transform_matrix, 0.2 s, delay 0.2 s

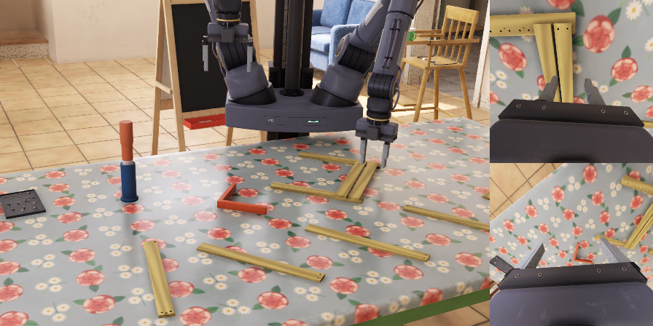R 390 -216 1074, 0 0 -100, 0 100 0, 110. L 430 215 814, 2 -2 -100, 46 89 -1, 52. Base. Camera 2128 -153 1446, -93 0 -36, -1 100 2
right matrix: -1.000 0.001 -0.002 0.390 0.001 1.000 -0.001 -0.216 0.002 -0.001 -1.000 1.074; gripper: 0.110
left matrix: -0.889 0.458 0.016 0.430 0.457 0.889 -0.017 0.215 -0.022 -0.008 -1.000 0.814; gripper: 0.052
base: 0.000 0.000 0.000

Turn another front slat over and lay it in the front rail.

right matrix: -1.000 0.001 -0.002 0.389 0.001 1.000 -0.001 -0.216 0.002 -0.001 -1.000 1.074
left matrix: -0.567 0.824 0.000 0.499 0.824 0.567 -0.015 0.241 -0.012 -0.009 -1.000 0.844
